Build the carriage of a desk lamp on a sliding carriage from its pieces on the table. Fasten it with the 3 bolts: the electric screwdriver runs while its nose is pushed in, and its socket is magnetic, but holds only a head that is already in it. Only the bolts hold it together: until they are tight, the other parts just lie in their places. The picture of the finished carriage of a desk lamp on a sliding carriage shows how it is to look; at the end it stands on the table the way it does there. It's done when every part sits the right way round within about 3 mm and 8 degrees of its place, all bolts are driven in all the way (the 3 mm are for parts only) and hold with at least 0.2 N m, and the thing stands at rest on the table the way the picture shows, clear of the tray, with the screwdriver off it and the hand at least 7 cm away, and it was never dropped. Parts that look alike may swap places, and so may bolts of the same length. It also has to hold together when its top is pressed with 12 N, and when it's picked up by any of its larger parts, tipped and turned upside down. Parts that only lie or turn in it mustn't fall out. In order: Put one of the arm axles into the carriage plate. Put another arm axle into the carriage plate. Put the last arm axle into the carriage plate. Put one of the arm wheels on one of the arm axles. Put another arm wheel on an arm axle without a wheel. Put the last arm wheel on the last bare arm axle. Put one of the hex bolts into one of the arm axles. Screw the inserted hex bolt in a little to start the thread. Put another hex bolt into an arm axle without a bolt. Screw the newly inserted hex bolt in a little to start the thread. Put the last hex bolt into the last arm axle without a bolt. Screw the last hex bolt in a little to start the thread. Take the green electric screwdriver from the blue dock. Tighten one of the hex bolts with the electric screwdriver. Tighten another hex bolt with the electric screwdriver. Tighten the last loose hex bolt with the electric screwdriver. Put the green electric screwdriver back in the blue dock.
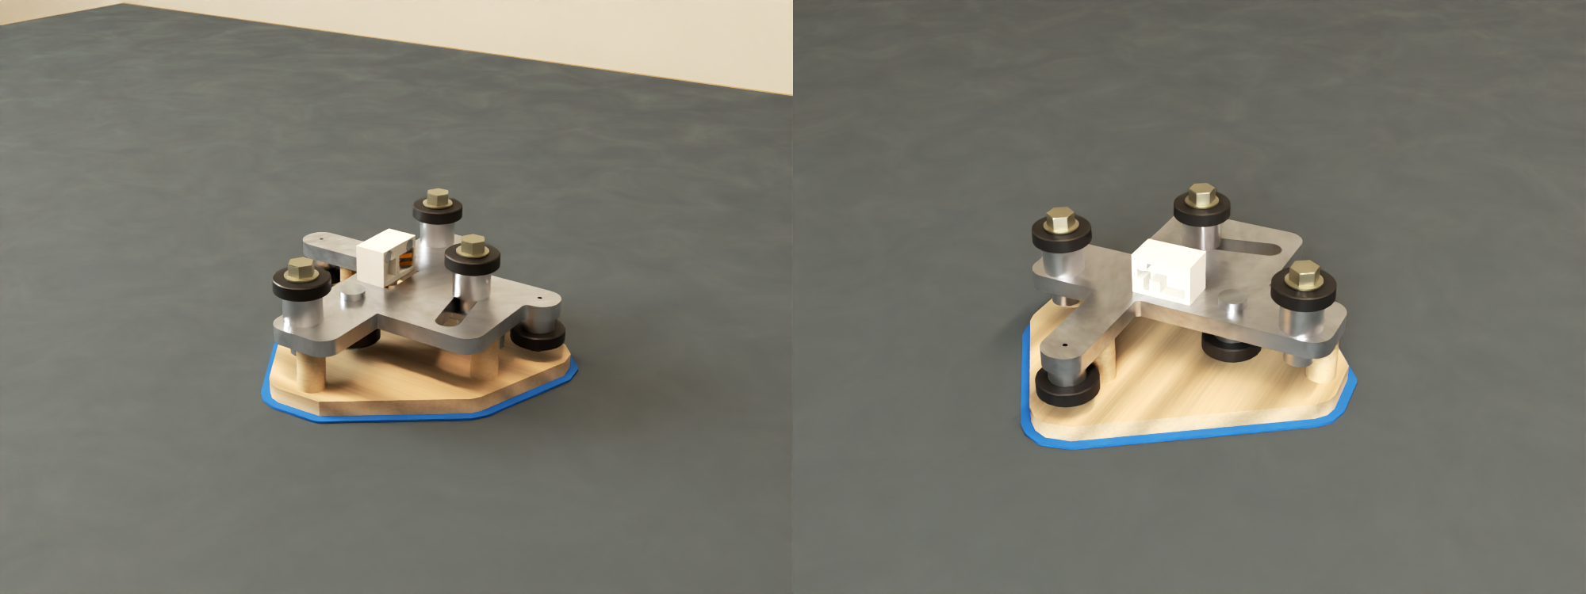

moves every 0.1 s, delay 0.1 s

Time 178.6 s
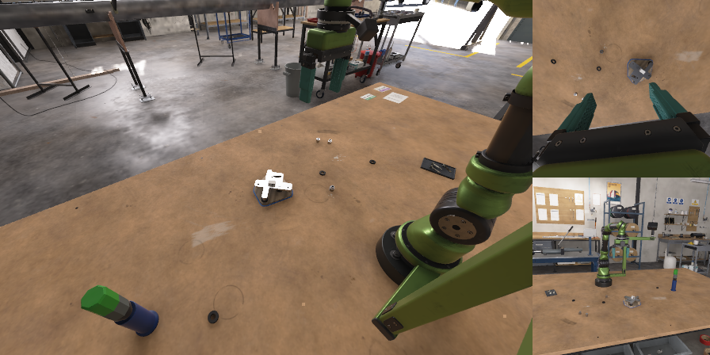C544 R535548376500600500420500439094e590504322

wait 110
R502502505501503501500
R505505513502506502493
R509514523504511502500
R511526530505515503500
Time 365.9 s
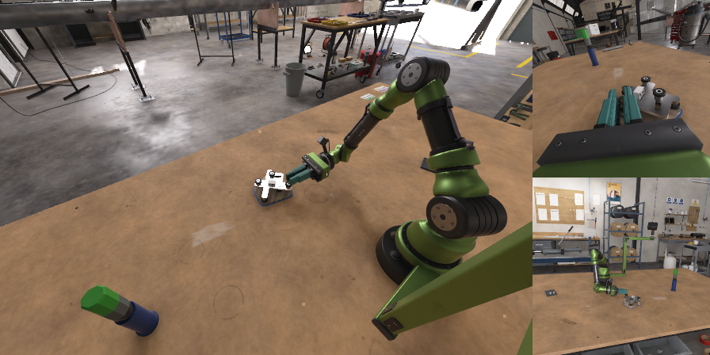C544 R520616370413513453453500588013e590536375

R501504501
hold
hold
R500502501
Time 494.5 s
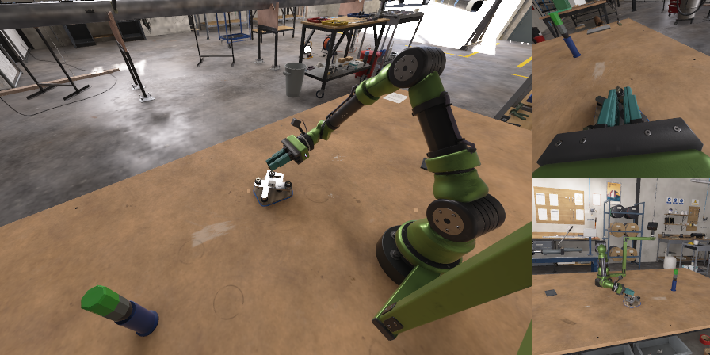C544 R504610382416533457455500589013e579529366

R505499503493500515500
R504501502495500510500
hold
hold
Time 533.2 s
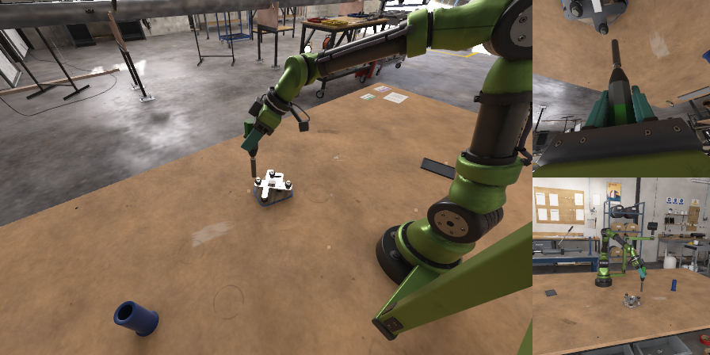C544 R488579369444583503495500400038e585507333

R502512503
R501508500
R500504500
hold
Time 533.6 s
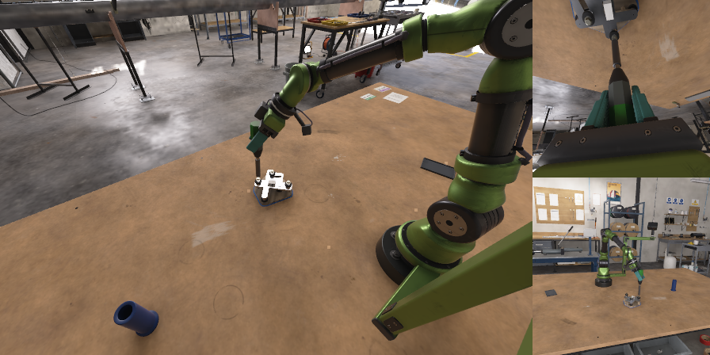C544 R491584374444583506491501400038e585507334

hold
hold
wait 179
R500500499
R500502499
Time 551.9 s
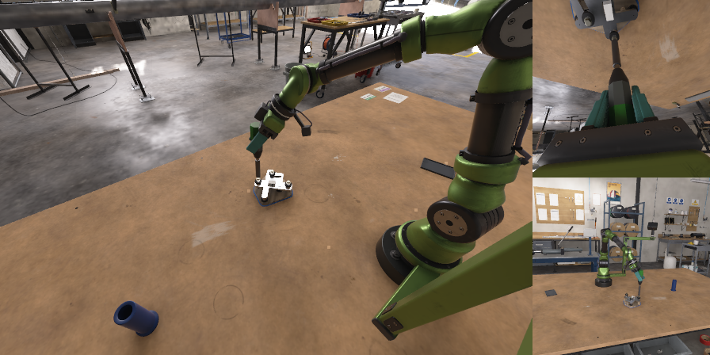C544 R491584375444583505491500400037e585507335

R500504499
R500504500
R500504500
R500504500
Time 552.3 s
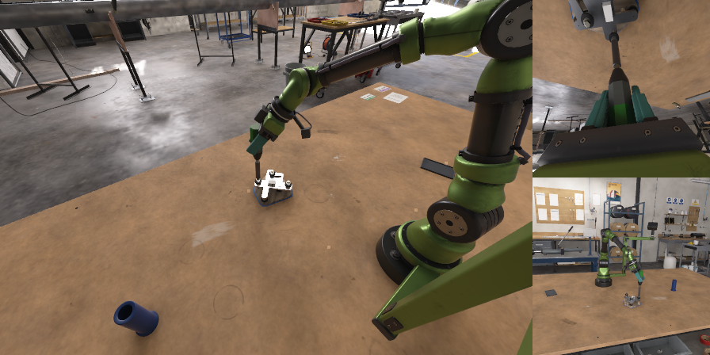C544 R491586374444583505491501400037e585508335

R501505500
R500504500
hold
R500503500
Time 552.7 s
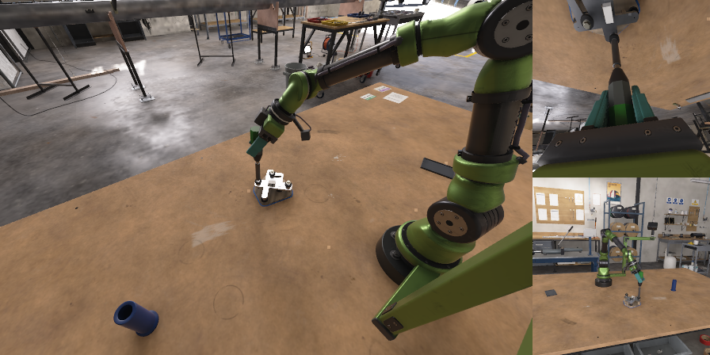C544 R491588374444583506491501400037e584508336

hold
hold
hold
hold
hold
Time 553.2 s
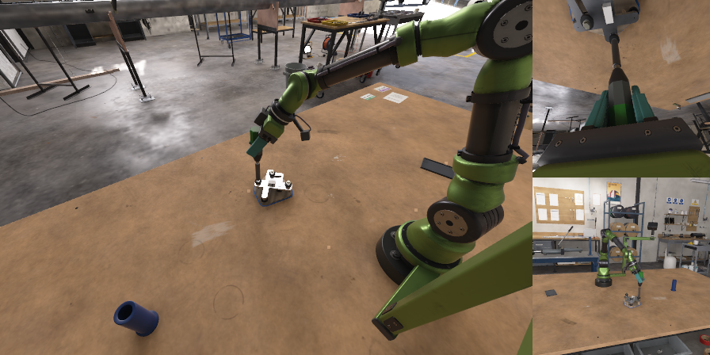C544 R491588374444583505491501400037e584508336

hold
hold
hold
R501504500
R500505500
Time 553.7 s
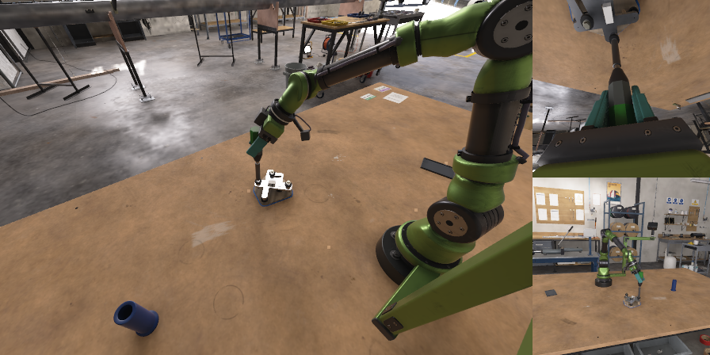C544 R491588374444583505491500400037e584508336

R500505500
hold
hold
hold
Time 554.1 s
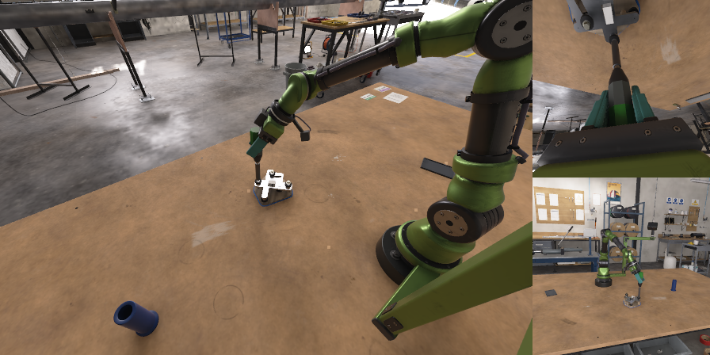C544 R491588374444583505491500400037e584508336

R501504500
hold
R500504500
R500504499
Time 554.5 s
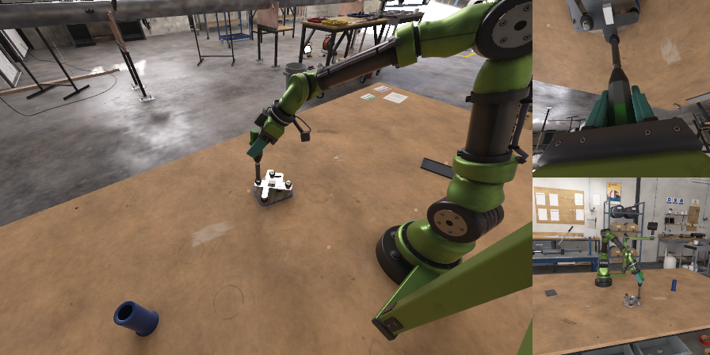C544 R491588374444583505491500400037e584508336

hold
R501504500
R500504500499500500500
hold
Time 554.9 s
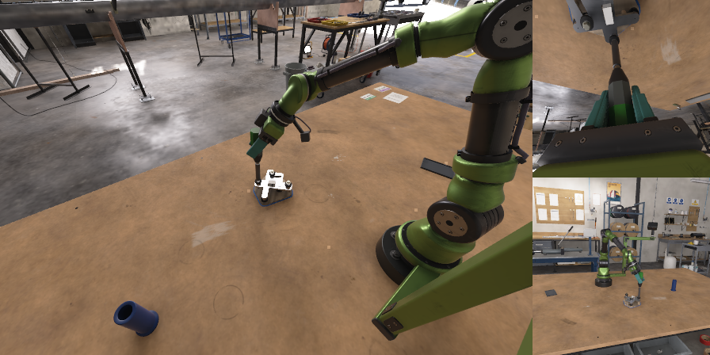C544 R491589374444583506491501400037e584508336

R500504499
hold
hold
R500504499
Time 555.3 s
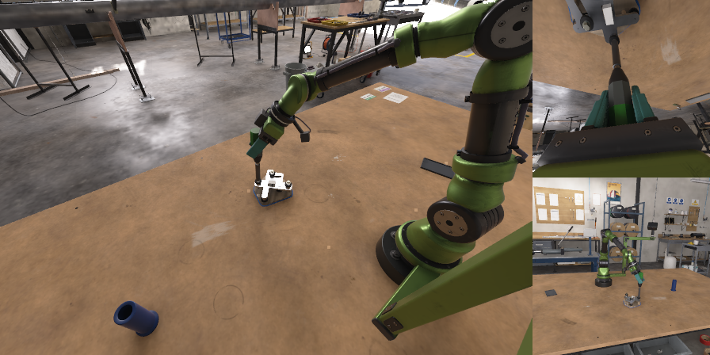C544 R491589374444583505491500400037e584508336

hold
R500505499
hold
hold
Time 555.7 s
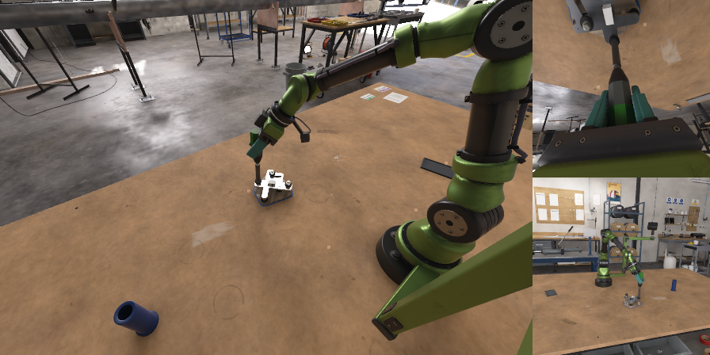C544 R491589374444583505491501400037e584508336

hold
hold
R500504499
hold
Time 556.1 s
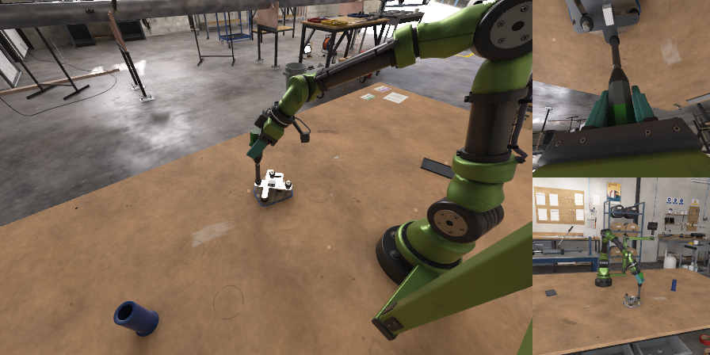C544 R491589374444583505491501400037e584508336

R500504499
hold
R500505499
hold
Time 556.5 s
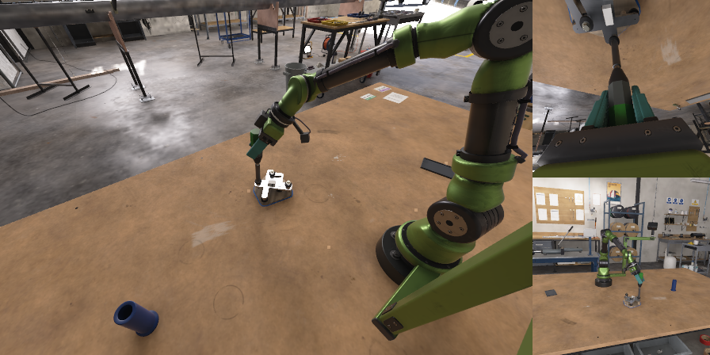C544 R491590374444583505491500400037e584508337

hold
hold
R501505500
hold
hold
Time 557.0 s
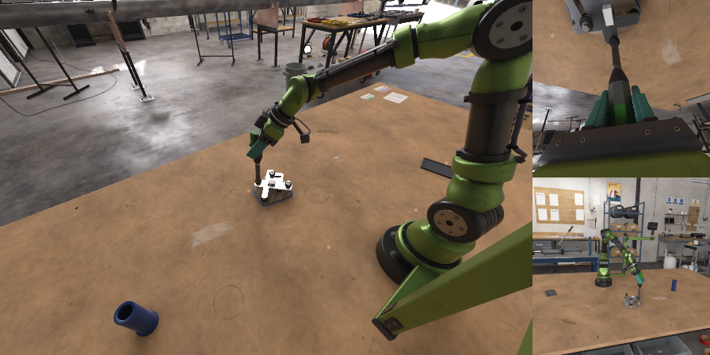C544 R491590374444583505491500400037e584508337

hold
hold
hold
hold
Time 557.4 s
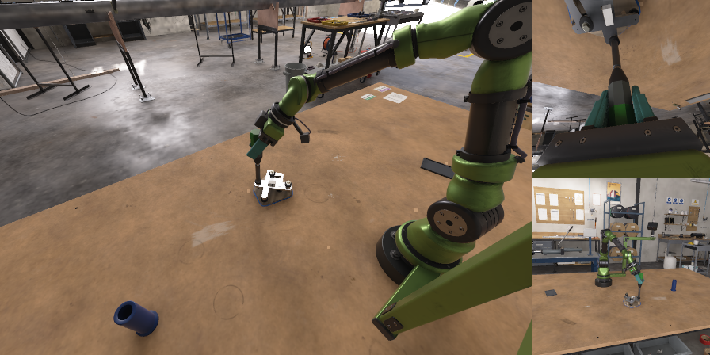C544 R491590374444583505491500400037e584508337

hold
hold
hold
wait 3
R500502499
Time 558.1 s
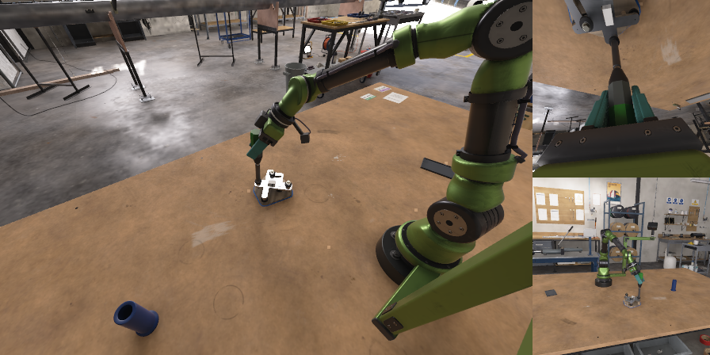C544 R491590374444583505491500400037e584508337

R500498499
R501494499
R501492500
R500491500
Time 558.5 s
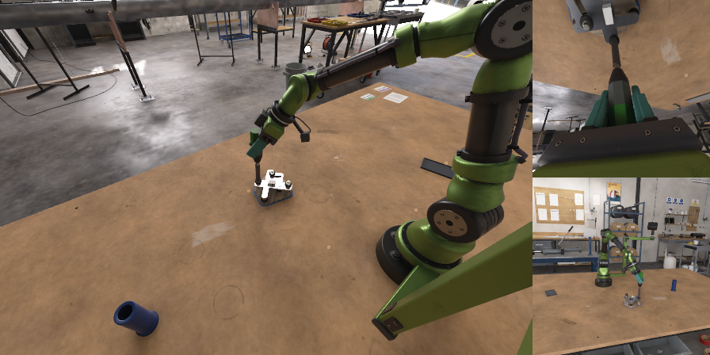C544 R491589374444582505491500400037e584508336

hold
hold
hold
hold
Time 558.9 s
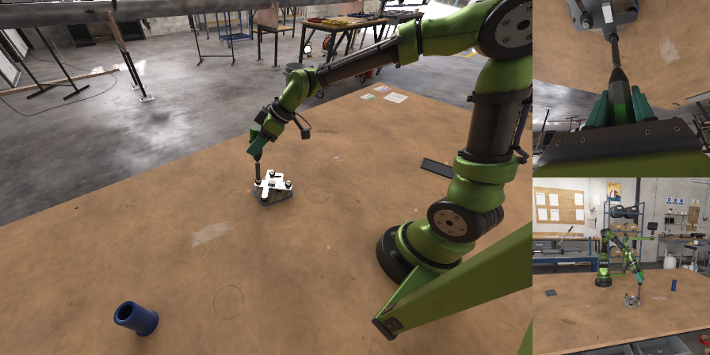C544 R491587374444583505491500400037e584508335

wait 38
R501496500
R502489501
R506485505
R514488511
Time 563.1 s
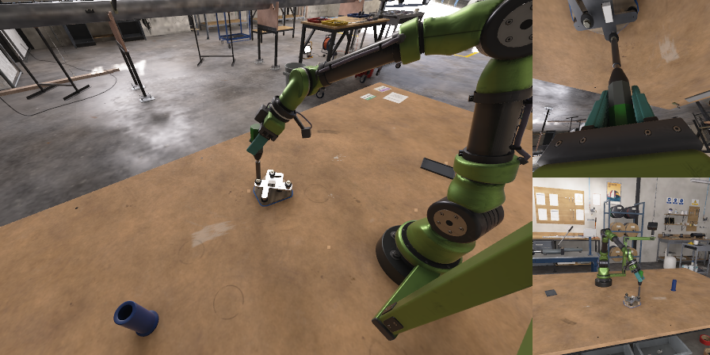C544 R491585374444583505491500400037e585507335

R521494517
R525497519
R522499517
R514502511
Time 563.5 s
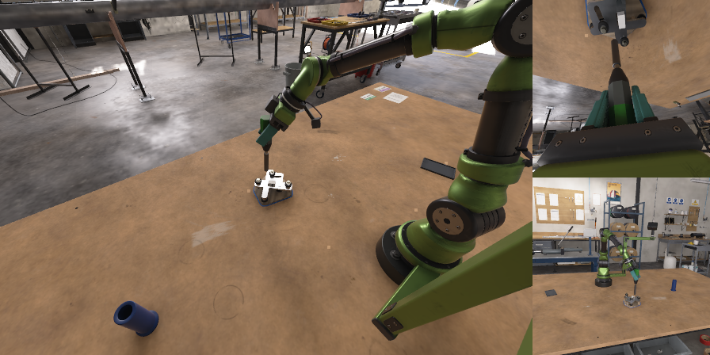C544 R499582381444583505491500400037e589506334

R507506505
R502507502
R501505501
hold
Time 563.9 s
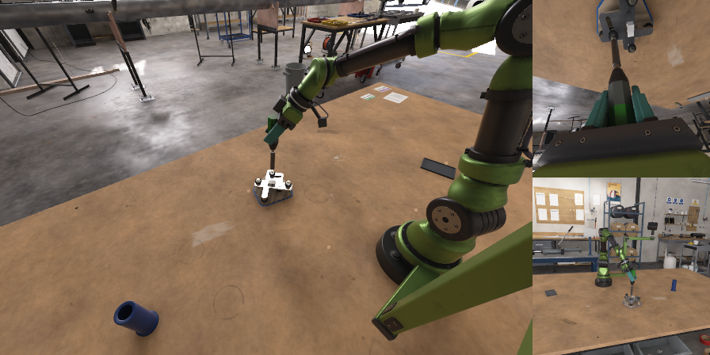C544 R503584384444583505491500400037e590506335

hold
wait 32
R500501500
R500503500
R500504499
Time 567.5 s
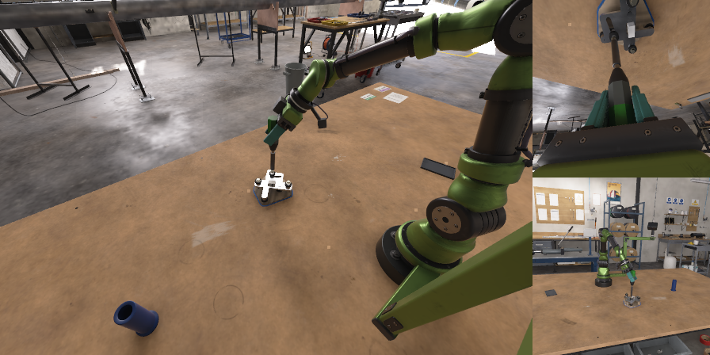C544 R503585384444583505491500400037e590507335

R500504499
R500504500
R500504500
R501504500
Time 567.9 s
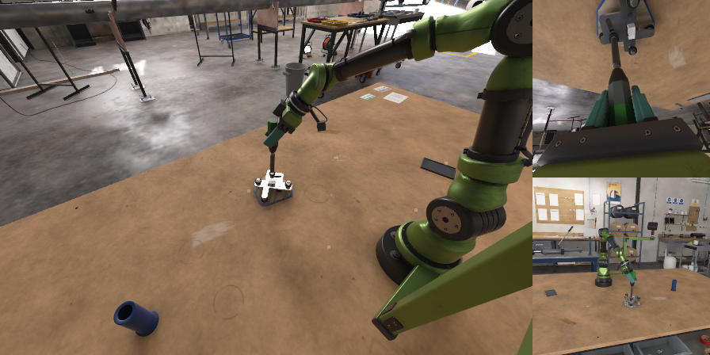C544 R503587384444583505491500400037e590507336

R500503500
R500503500
hold
hold
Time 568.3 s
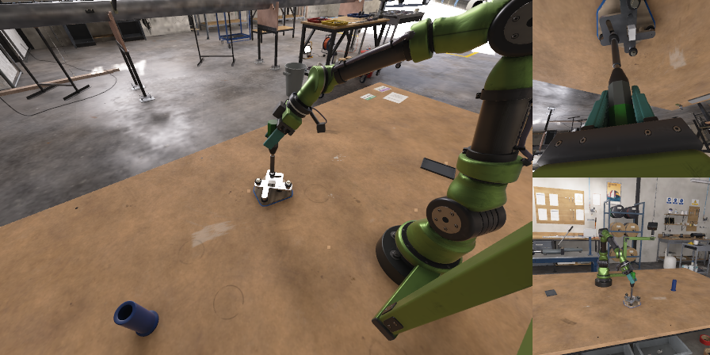C544 R503588384444583505491500400037e589507336

hold
hold
hold
hold
hold
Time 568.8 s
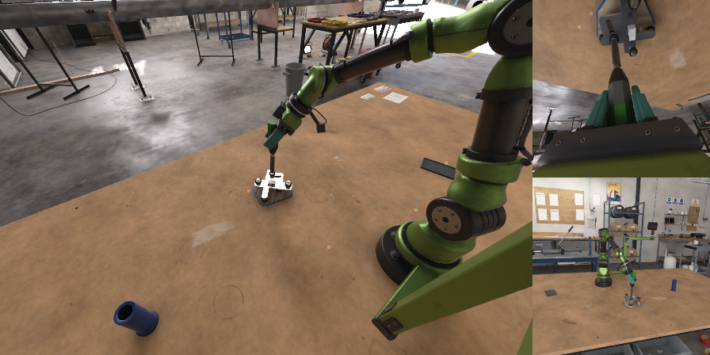C544 R503588384444583505491500400037e589507336

hold
hold
R500503500
R500505500
hold
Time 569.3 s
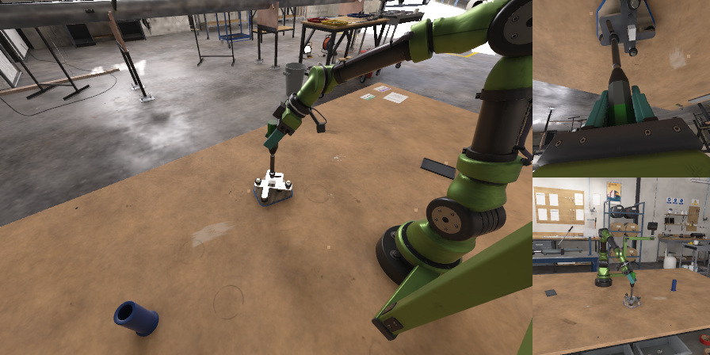C544 R503588384444583505491500400037e589507336

hold
R500504499
hold
R500504500
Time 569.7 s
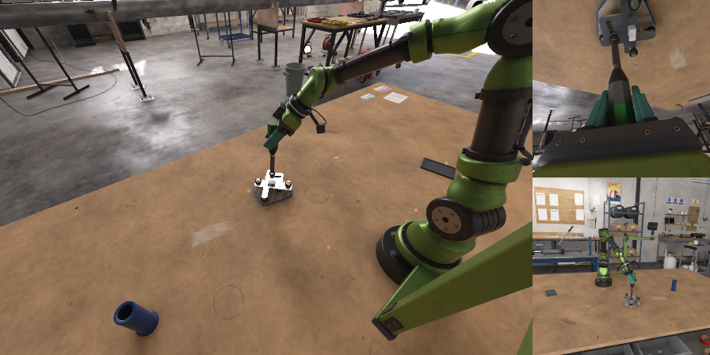C544 R503588384444583505491500400037e589507337

hold
hold
hold
R500504500
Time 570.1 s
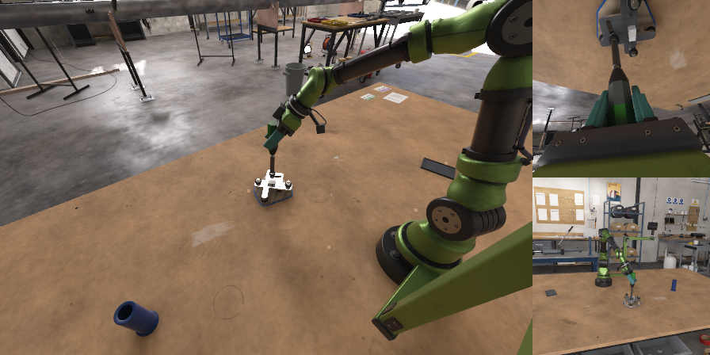C544 R503589384444583505491500400037e589507337

hold
R500504499
hold
hold
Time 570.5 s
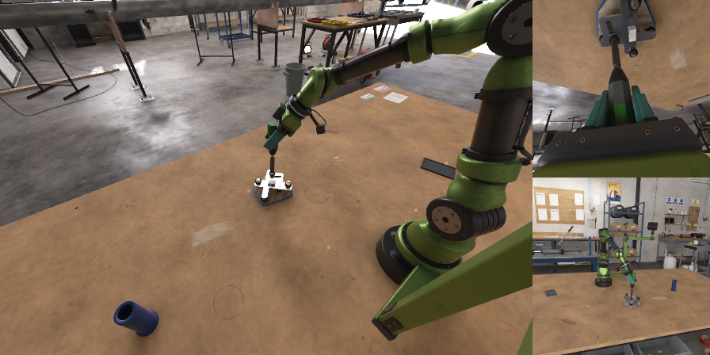C544 R503589384444583505491500400037e589507337

R501504500
hold
hold
hold
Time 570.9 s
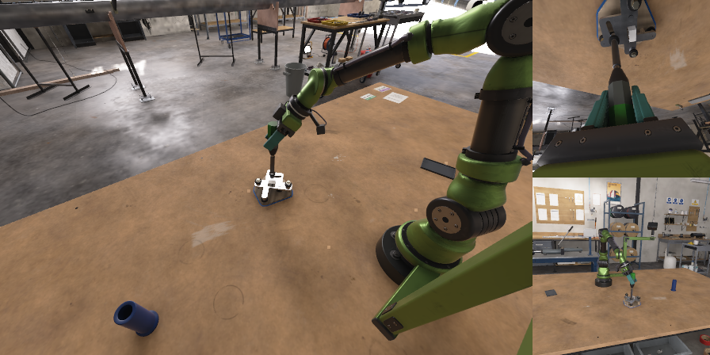C544 R503589384444583505491500400037e589507337

R500504500
hold
R500504500
hold
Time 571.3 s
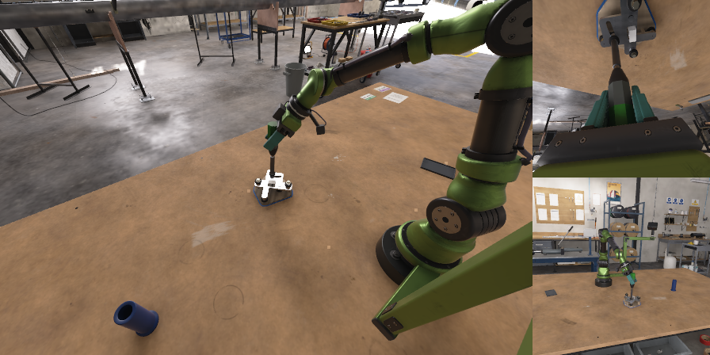C544 R503589384444583505491500400037e589507337

hold
R500504500
hold
R500504499
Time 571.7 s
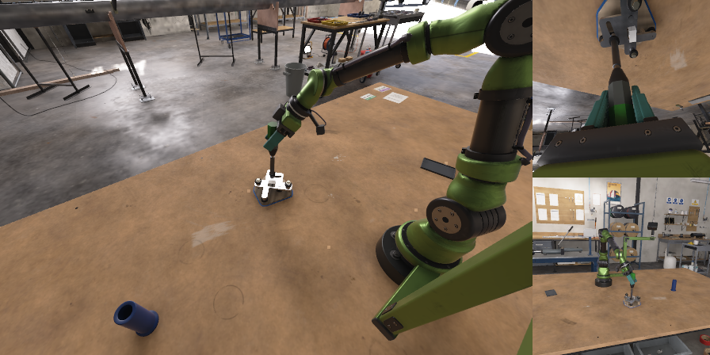C544 R503590384444583505491500400038e589507337

R500504500
hold
hold
R500504500
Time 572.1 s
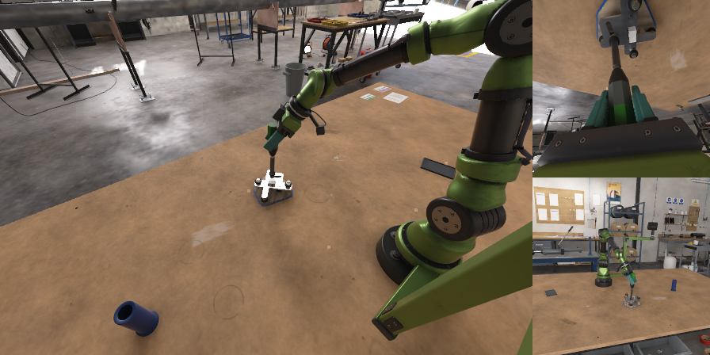C544 R503590384444583505491500400038e589507337

hold
R500505500
hold
hold
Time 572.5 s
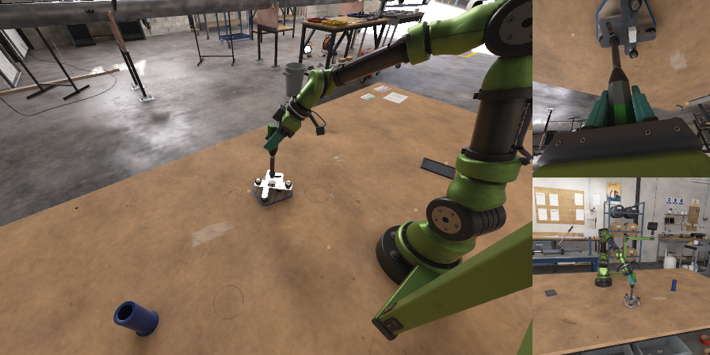C544 R503590384444583505491500400038e589507337

hold
hold
hold
hold
hold
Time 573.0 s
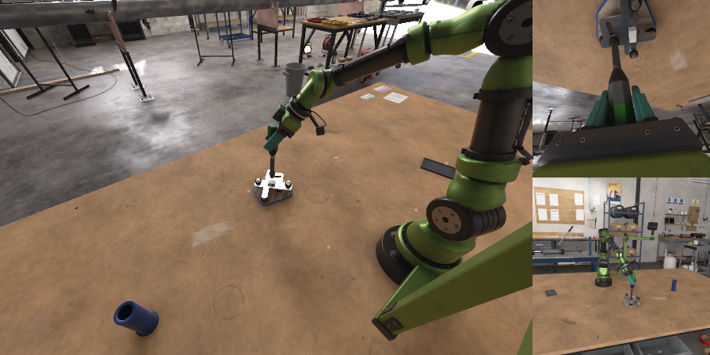C544 R503590384444583505491500400038e589507337

hold
hold
hold
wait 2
R500502500
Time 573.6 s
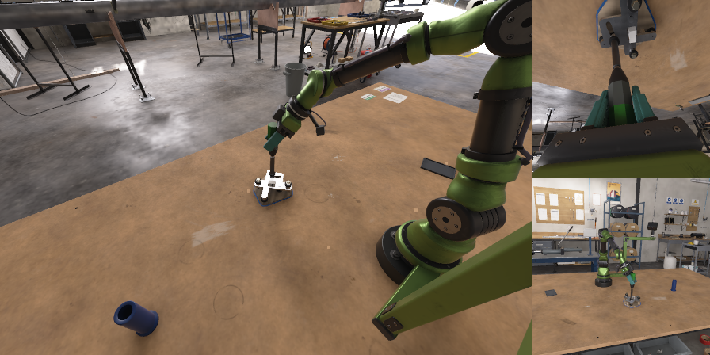C544 R503590384444583505491500400038e589507337

R500498500
R500494500
R500492500
R500491500
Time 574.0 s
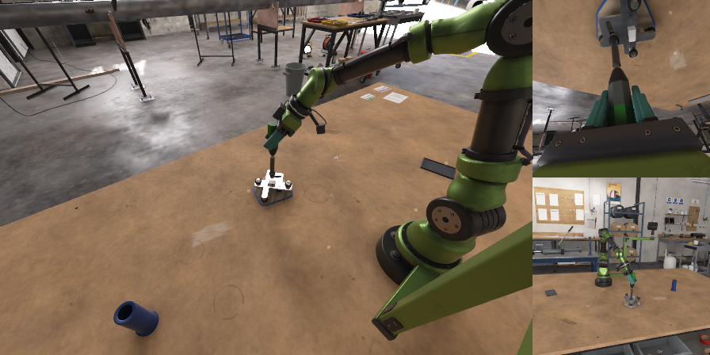C544 R503589384444583505491500400038e589507337

hold
hold
hold
hold
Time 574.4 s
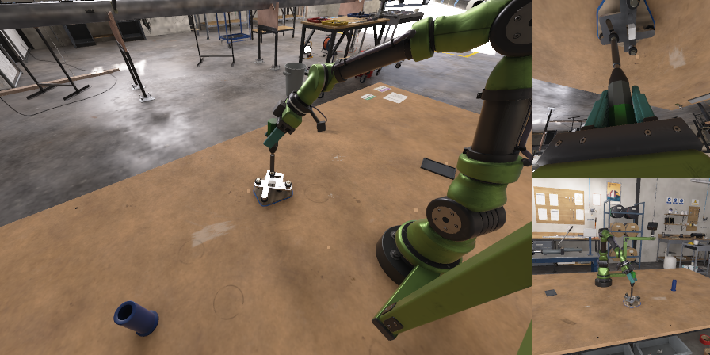C544 R503587384444583505491500400038e589507336

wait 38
R501495499
R502487498
R508485493
R517490484
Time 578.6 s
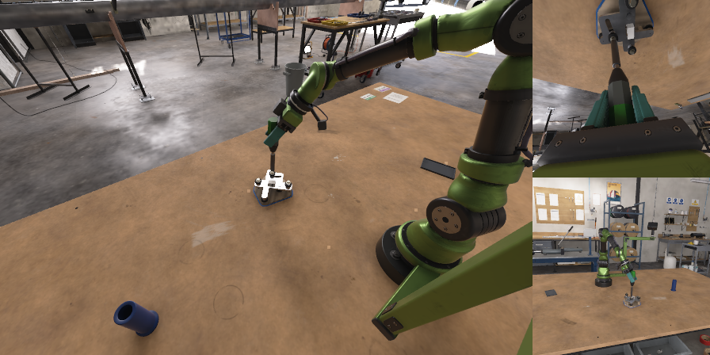C544 R503585384444583505491500400038e590506334

R523496477
R525498475
R522500478
R515503485
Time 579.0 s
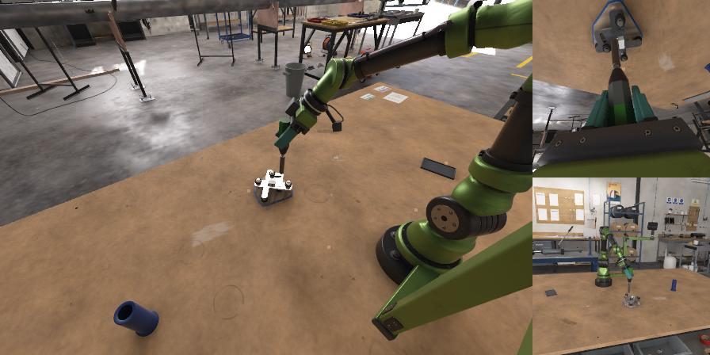C544 R511582377444583505491500400038e595503322

R509506492
R504506497
R501504499
R500502500
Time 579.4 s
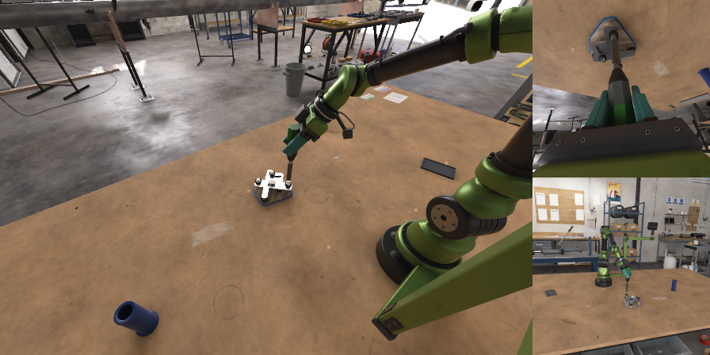C544 R517584371444583505491500400038e596502316

hold
hold
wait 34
R501500499
R501502499
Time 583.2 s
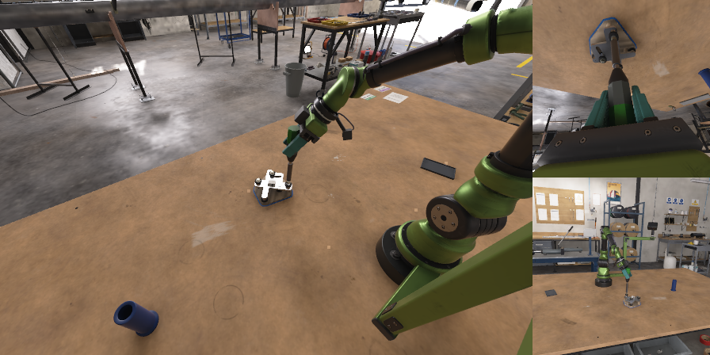C544 R517585371444583505491500400038e596502317

R501503499
R501503499
R501503499
R501504500
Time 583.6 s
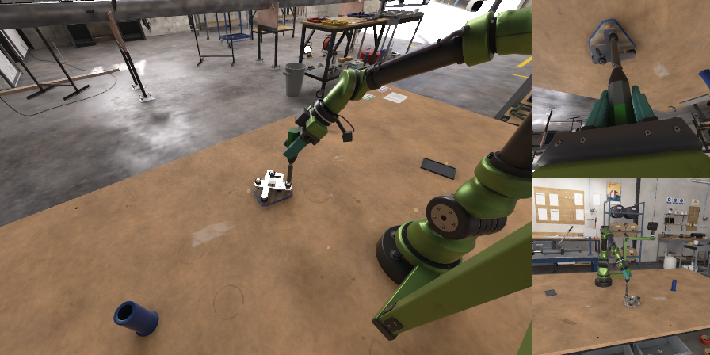C544 R517586370444583505491500400038e596502317

R501505500
R501507500
hold
R501505500
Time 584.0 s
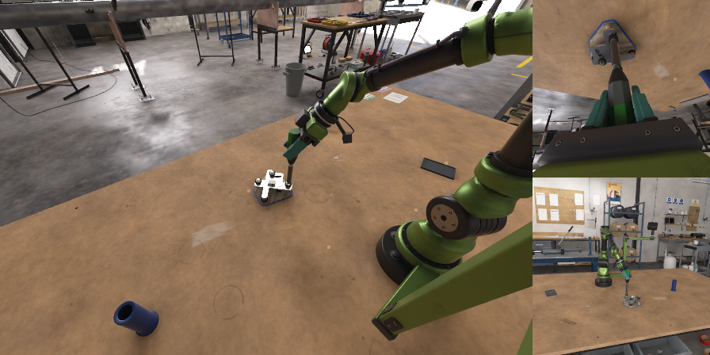C544 R517587370444582505491500400038e596503317

hold
hold
hold
hold
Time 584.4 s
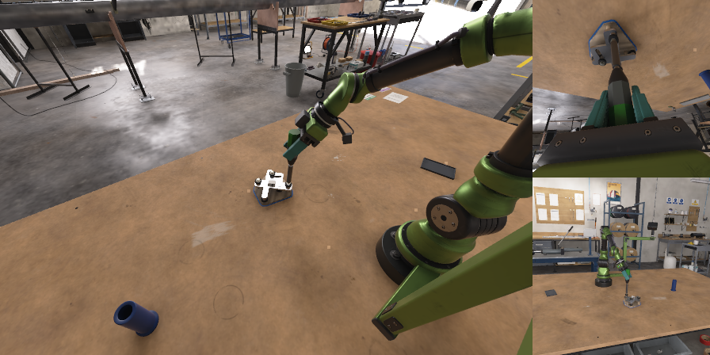C544 R517587371444582505491500400037e596503317

hold
hold
hold
hold
